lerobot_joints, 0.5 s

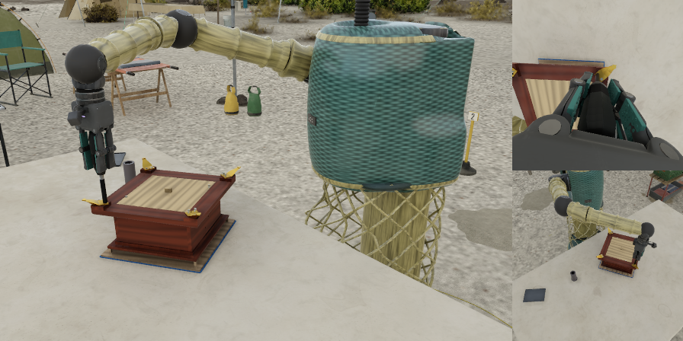R joints 108 2 74 66 -67 -84 17, 838 193 263, 0 1 -100, 68 -73 0, 29. Torso joints 584. Base. Camera 788 1321 661, -27 -89 -37, -96 30 -1
{"j1.pos": 108.4, "j2.pos": 2.1, "j3.pos": 74.1, "j4.pos": 65.7, "j5.pos": -67.0, "j6.pos": -83.9, "j7.pos": 17.1, "grip.pos": 26, "t1.pos": 584.3, "forward.pos": 0.0, "left.pos": 0.0, "turn_left.pos": 0.0}

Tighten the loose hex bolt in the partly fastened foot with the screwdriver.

{"j1.pos": 108.7, "j2.pos": 2.5, "j3.pos": 74.9, "j4.pos": 65.5, "j5.pos": -67.1, "j6.pos": -85.0, "j7.pos": 16.8, "grip.pos": 0, "t1.pos": 584.7, "forward.pos": 0.0, "left.pos": 0.0, "turn_left.pos": 0.0}
